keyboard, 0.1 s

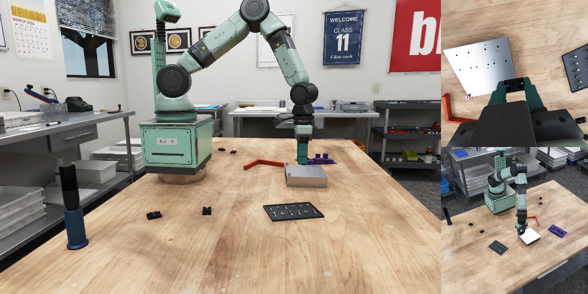R 278 267 978, 0 100 0, -17 0 -99, 38. Camera 372, 0 22 98, 100 2 0

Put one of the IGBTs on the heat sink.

> d10 f2 w4 x37
